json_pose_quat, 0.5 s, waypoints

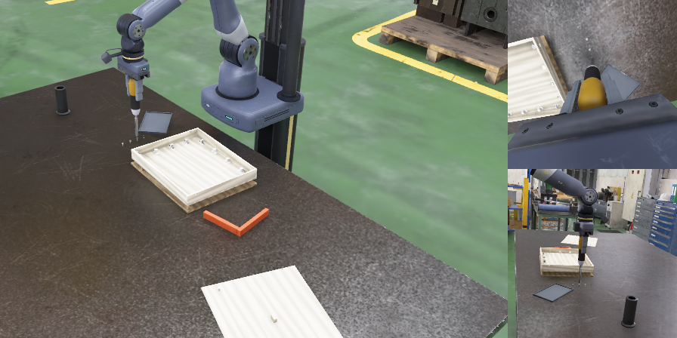R 513 5 172, 0 0 -100, 1 -100 0, 36. Base. Camera 1514 1558 1062, -60 -59 -54, -73 68 5
{"arm": {"position": [0.513, 0.005, 0.172], "rotation": [0.002, 1.000, 0.005, 0.000], "gripper": 0.036}, "base": [0.000, 0.000, 0.000]}

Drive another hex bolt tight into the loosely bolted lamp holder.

{"arm": {"position": [0.513, 0.006, 0.168], "gripper": 0.000}}
